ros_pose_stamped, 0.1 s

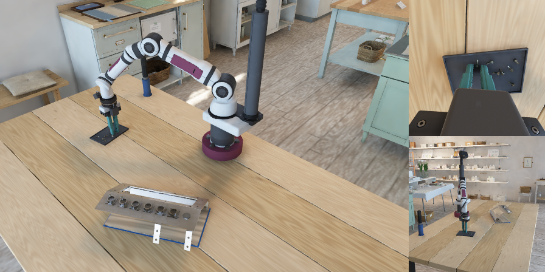R 245 -425 15, 0 0 -100, 100 -1 0, 13. Camera 838 678 850, -59 -55 -59, -68 73 0
pose: {position: {x: 0.2446, y: -0.4253, z: 0.0153}, orientation: {x: 0.711, y: 0.703, z: 0.002, w: 0.001}}
gripper: {position: 0.0130}

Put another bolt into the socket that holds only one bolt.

pose: {position: {x: 0.2447, y: -0.4254, z: 0.0135}, orientation: {x: 0.711, y: 0.703, z: 0.003, w: 0.001}}
